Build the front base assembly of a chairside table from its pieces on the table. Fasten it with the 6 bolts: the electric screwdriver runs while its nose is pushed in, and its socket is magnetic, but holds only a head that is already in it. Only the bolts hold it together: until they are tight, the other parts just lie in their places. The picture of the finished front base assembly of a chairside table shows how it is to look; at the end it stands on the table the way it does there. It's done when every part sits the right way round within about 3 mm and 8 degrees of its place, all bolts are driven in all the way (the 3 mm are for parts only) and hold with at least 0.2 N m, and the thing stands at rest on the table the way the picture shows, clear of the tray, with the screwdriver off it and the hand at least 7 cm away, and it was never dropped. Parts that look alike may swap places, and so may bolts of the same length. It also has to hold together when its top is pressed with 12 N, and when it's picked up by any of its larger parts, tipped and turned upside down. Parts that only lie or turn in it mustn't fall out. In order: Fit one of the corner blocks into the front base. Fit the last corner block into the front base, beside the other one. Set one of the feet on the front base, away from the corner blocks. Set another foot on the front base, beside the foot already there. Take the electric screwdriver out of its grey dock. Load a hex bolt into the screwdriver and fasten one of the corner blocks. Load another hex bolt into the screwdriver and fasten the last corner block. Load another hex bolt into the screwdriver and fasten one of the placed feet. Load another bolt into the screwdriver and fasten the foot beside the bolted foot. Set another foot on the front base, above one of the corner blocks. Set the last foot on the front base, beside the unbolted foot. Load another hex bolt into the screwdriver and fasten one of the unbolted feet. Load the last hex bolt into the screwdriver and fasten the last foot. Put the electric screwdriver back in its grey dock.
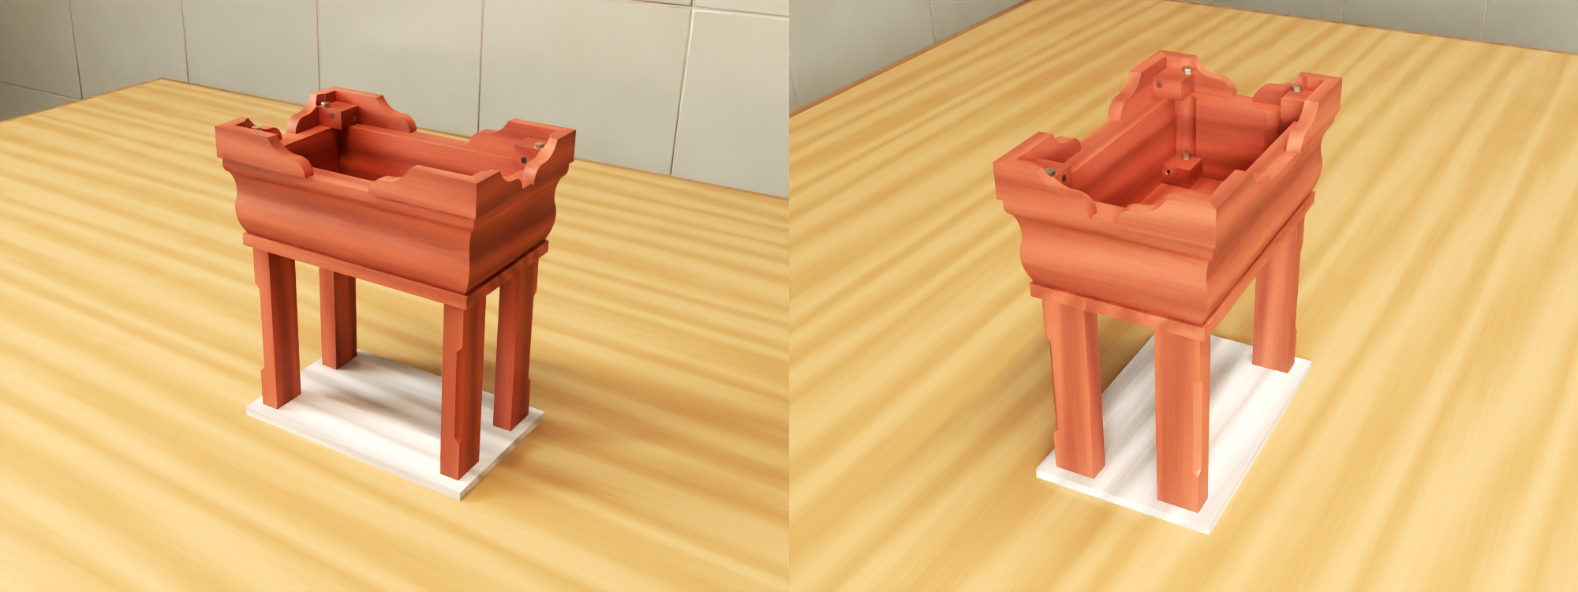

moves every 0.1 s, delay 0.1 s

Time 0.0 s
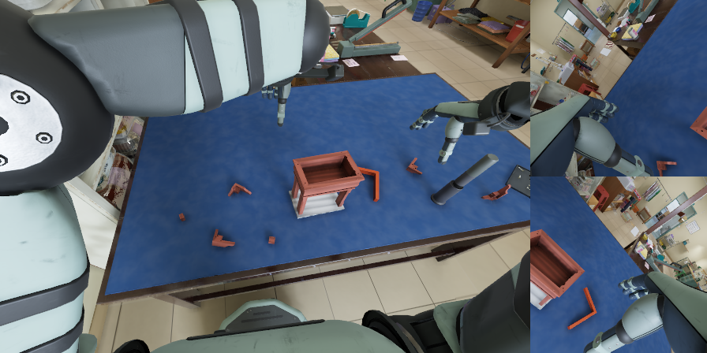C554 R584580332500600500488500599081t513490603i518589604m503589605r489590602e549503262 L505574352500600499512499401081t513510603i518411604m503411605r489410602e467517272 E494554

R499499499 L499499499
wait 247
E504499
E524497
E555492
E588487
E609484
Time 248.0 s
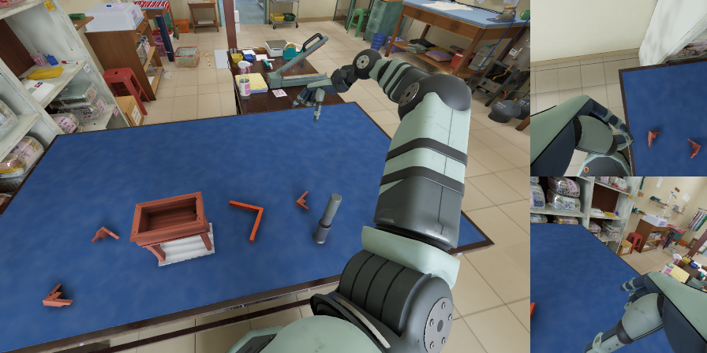C548 R521591401462586467435500576061t513489603i513589604m505537563r492534556e561544331 L325578236528563573549425545000t513468604i514453605m505463562r492466556e398531198 E461548

hold
hold
hold
hold
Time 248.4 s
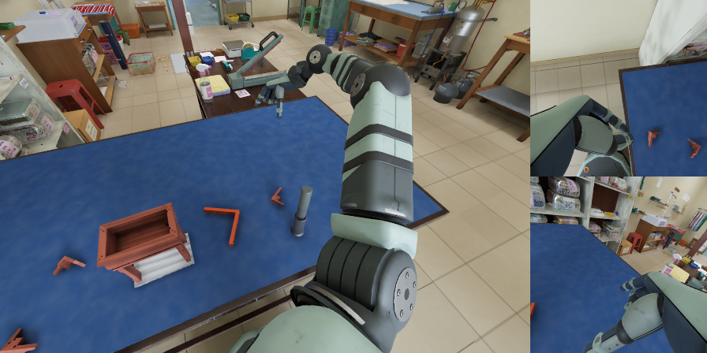C548 R499591403466586463426500568061t513489603i513589604m505537563r492534556e548544338 L326578214519563576543425551000t513468604i514453605m505463562r492466556e403531186 E453548

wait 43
R501499498
R503498494502498500500
R505497490504496500500
R507498487506494501500
R507501485509491502500t500502501i500498501
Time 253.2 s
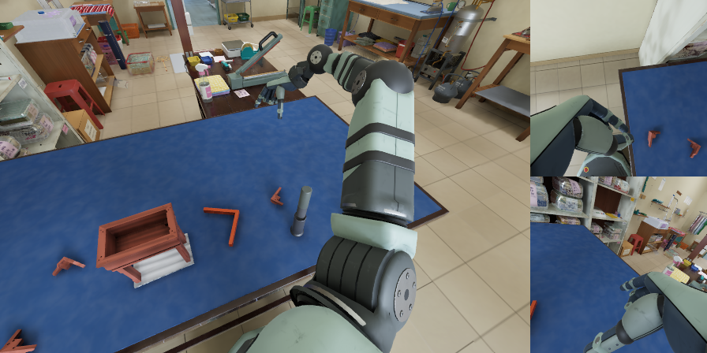C548 R501590401467588464424499566061t513489603i513589604m505537563r492534556e548542337 L326578214519563576543425551000t513468604i514453605m505463562r492466556e403531185 E453548

R508505484512488502500t500505501i500495501
R510508483514485501500t500508501i500492501
R511510482516483502500t500511501i500491501
R511512482518482502500t500510500i500492499
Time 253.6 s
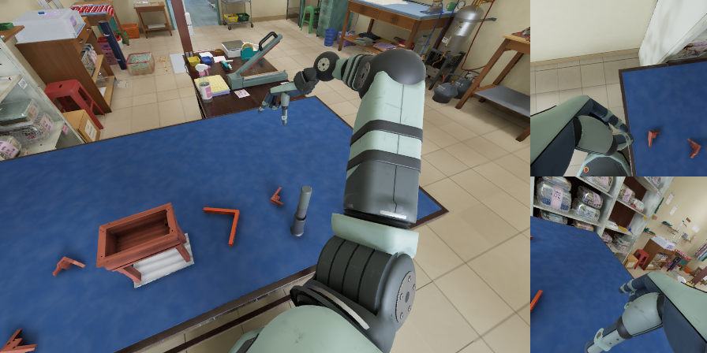C548 R504593395470592475414486550054t513493604i513582606m505537563r492534556e548537334 L326578214519563576543425551000t513468604i514453605m505463562r492466556e403531186 E453548

R511514481518482502500e503496496
R510516481518481502500t500505499e508497496
R510517481518481502500t500507500i500497499e510499497
R510518482518481502500t500505500i500495500e509501498
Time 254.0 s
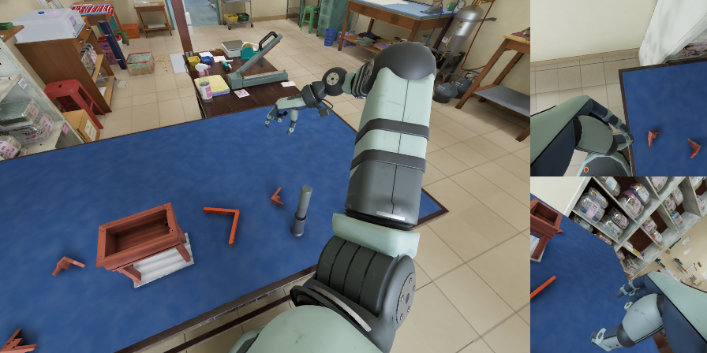C548 R509599388471596493406473519039t513504604i513573605m505537563r492534556e550535332 L326578214519563576543425551000t513468604i514453605m505463562r492466556e403531186 E453548

R510519482518481502500t500503500i500494500
R510520481518481502500t500503500e506504500
R510521482518482502500t500501500e509506500
R510522484518482502500t500509499i500491499m500500498r500500499e508508502
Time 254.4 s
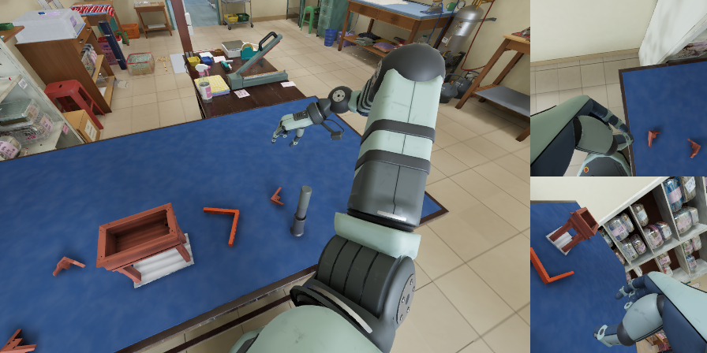C548 R513608381468594511406469483030t513509605i513567605m505537563r492534556e553535332 L326578214519563576543425551000t513468604i514453605m505463562r492466556e403531186 E453548

R510524484518481502500t501520497i502480497m500500497r500500497e507509504
R510526484518481502500t501525494i502476494e507510505
R510530483518481502500t499494501i499508501m500500501r500500501
R509533484518481502500e504516507
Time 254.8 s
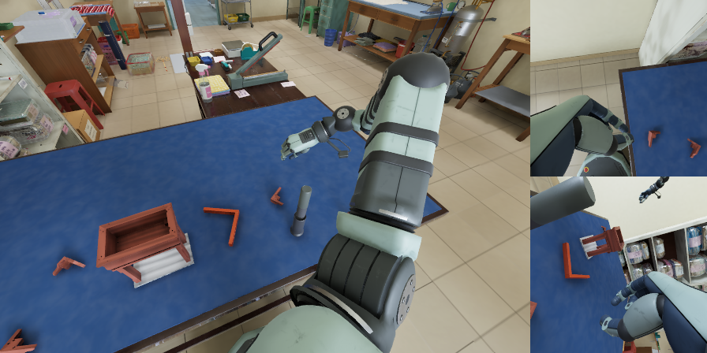C548 R517618375459588525417475451003t514527602i514549602m505537560r492534553e557539333 L326578214519563576543425551000t513468604i514453605m505463562r492466556e403531186 E453548

R508536485518482502500t499484503
R507540486518482503500m500500501
R505544488516484502500i500502500
R503546491513487501500
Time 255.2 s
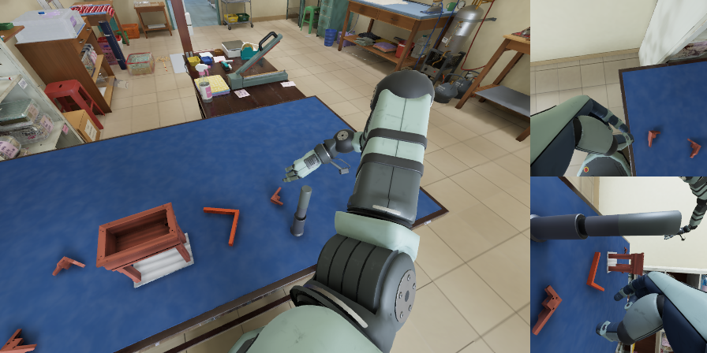C548 R520634369447577535435490425025t512513605i513565605m505537562r492534555e557548337 L326578214519563576543425551000t513468604i514453605m505463562r492466556e403531186 E453548

R501543493509491501500
R499537495505495501500
R499526496503498500500
R499516497
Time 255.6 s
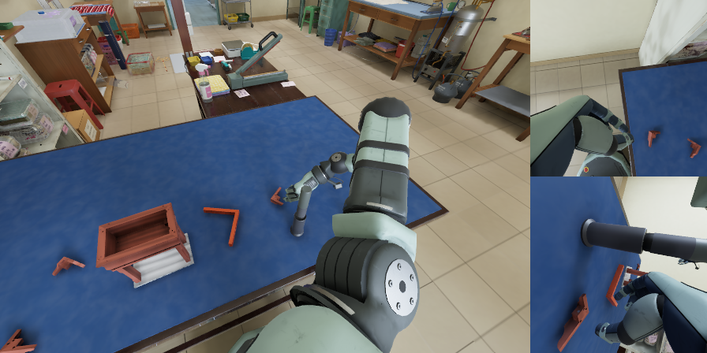C548 R520653366440571537447500415027t512512605i513566605m505537562r492534555e558562341 L326578214519563576543425551000t513468604i514453605m505463562r492466556e403531186 E453548

R499507499
R500501499
hold
hold
hold
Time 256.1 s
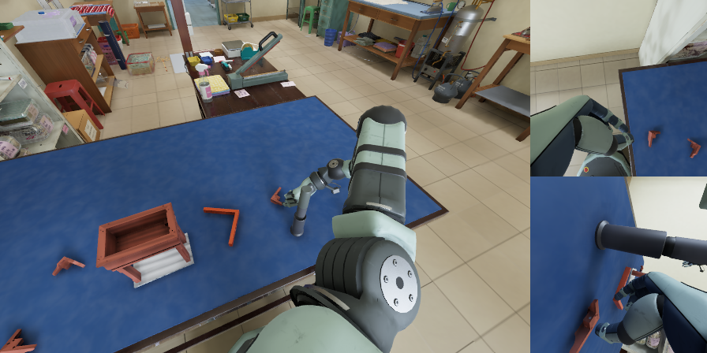C548 R519658365440571538447501415027t512512605i513566605m505537562r492534555e558565342 L326578214519563576543425551000t513468604i514453605m505463562r492466556e403531186 E453548

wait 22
R500501500
R496504502
R493508503
R491509505499500500500
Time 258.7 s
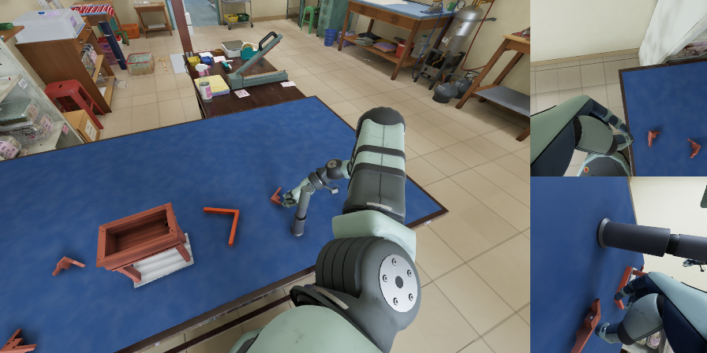C548 R518659366440571538447501415027t512512605i513566605m505537562r492534555e558566342 L326578214519563576543425551000t513468604i514453605m505463562r492466556e403531186 E453548

R491510505
R492509505
R492508504
R493507503
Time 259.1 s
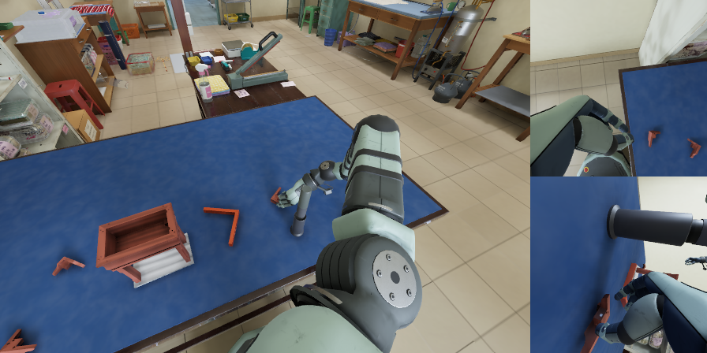C548 R514664368440571537447500415027t512512605i513566605m505537562r492534555e558571342 L326578214519563576543425551000t513468604i514453605m505463562r492466556e403531186 E453548

R495507503
R495505503500500501500
R496504502
R498503501
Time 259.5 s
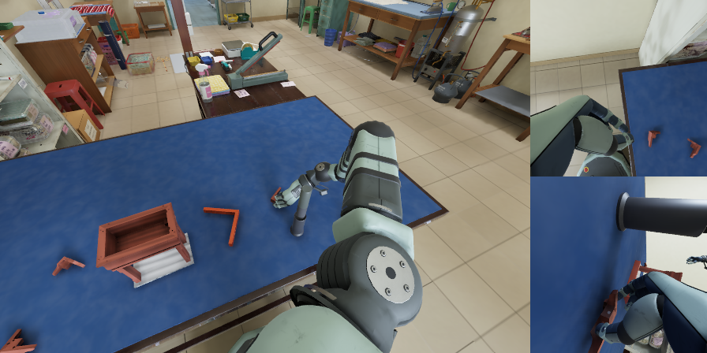C548 R511667370440571537447499415027t512512605i513566605m505537562r492534555e557575343 L326578214519563576543425551000t513468604i514453605m505463562r492466556e403531186 E453548

R498502500t500504500i500498500
Rt500506500i500494500
Rt500506500i500491500
Rt500505500i500495500
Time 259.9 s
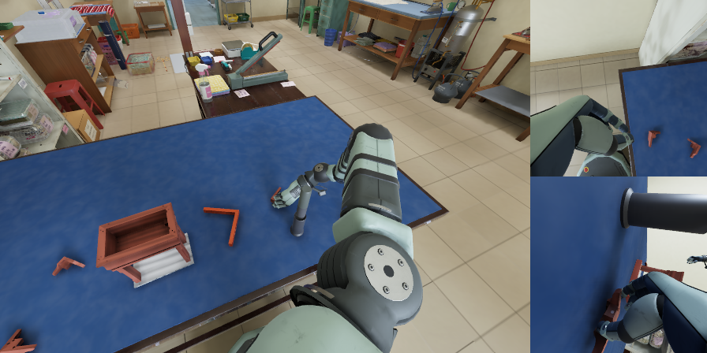C548 R511668370440571537447499415021t512516605i513563605m505537562r492534555e557576343 L326578214519563576543425551000t513468604i514453605m505463562r492466556e403531186 E453548

Rt500505500i500495500
Rt500504499i500495499
Rt501514496i502485496m500500498r500500498
Rt503524492i504476491m500500497
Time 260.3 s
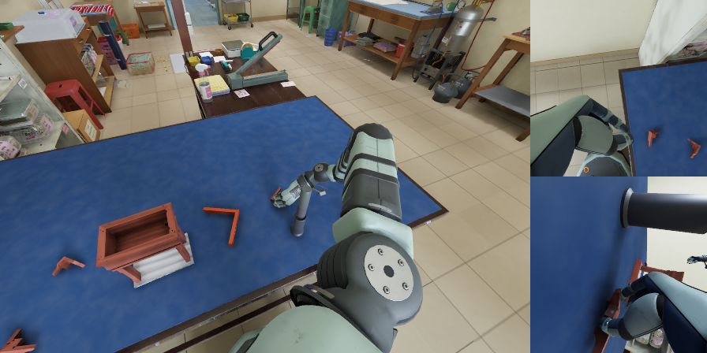C548 R511668370440571537447499415014t512521605i513557605m505537562r492534555e557576343 L326578214519563576543425551000t513468604i514453605m505463562r492466556e403531186 E453548

Rt503525491i504476490r500500497
Ri502477491m500500497
Ri500477491r500500498
Rt503523492m500500497r500500498
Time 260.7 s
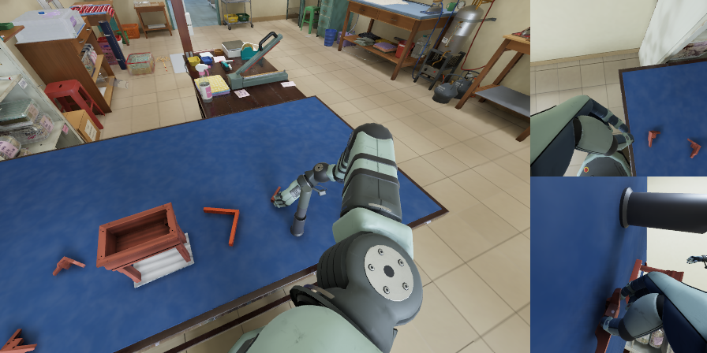C548 R511668370440571537447499415012t512522604i512556605m505537558r492534552e557576343 L326578214519563576543425551000t513468604i514453605m505463562r492466556e403531186 E453548

Rt502520493i504480493r500500498
Rt502516495i503484495m500500497r500500498
Rt501513496i502487496r500501498
Rt501511497i501488497m500500498r500501498
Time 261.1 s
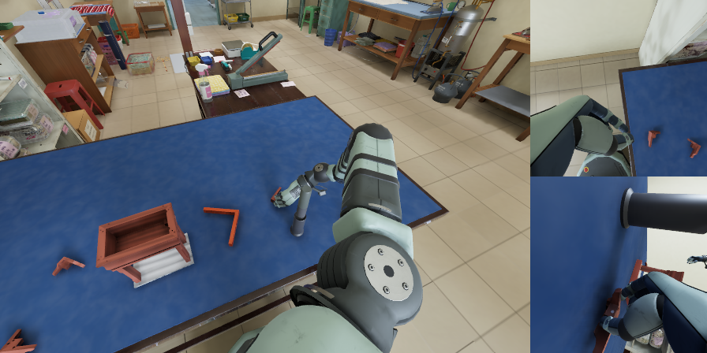C548 R511668370440571537447499415012t513522604i513556605m505537555r492534550e557576343 L326578214519563576543425551000t513468604i514453605m505463562r492466556e403531186 E453548

Rt501511497i501489497m500501498r500501498
Re472509508
Rt501512497i502487496r500501499
Rt501513497i502486496
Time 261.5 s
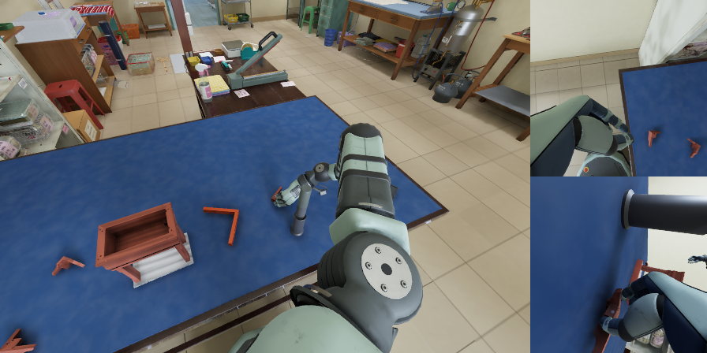C548 R511667370440571537447500415013t513522604i513556605m505538553r492535547e552576345 L326577214519563576543425551000t513468604i514453605m505463562r492466556e403530186 E453548

Rt501514496i502485496
Rt502516495i502484495
R501494499i502485495
R500489499500501500500t501515496i502486496e502488499
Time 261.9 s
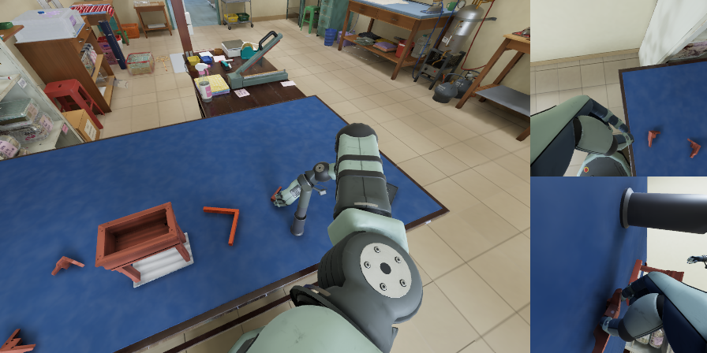C548 R511667370440571537447499415013t513522604i513556605m505538553r492536547e550577345 L326577214519563576543425551000t513468604i514453605m505463562r492466556e403531186 E453548

R500486500496503500500t501514496 Le499501502
R501485501492506499500e509489497
R501488503488510499500t501513497i502487496 Le499503502
R500490504484513499500
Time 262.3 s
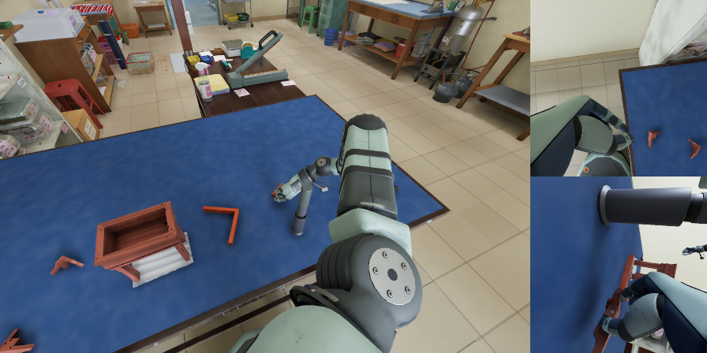C548 R511660371443574535441493419013t513522604i512556605m505538553r492536547e552571344 L326576214519563576543425551000t513468604i514453605m505463562r492466556e403530186 E453548

R500493504482515499500t501512497
R500495503480516499500i502488497
R500495504480517499500t501513497
R500495504480517499500
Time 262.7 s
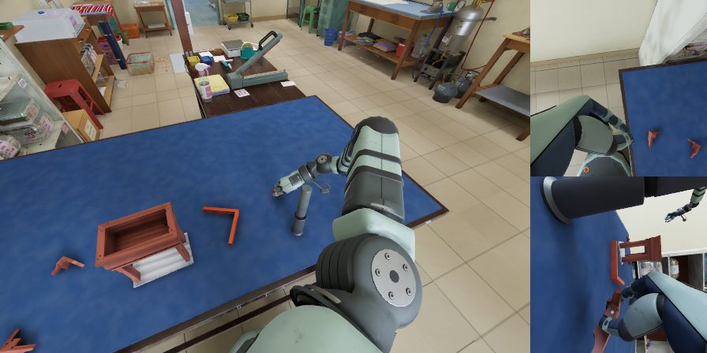C548 R511659373452584524424474440013t513521604i513556605m505538553r492536547e558572343 L326577214519563576543425551000t513468604i514453605m505463562r492466556e403531186 E453548

R500495503480516499500
R500497503480516499500
R500497504480517499500t501511497i502489497
R501497503480517499500t500511497
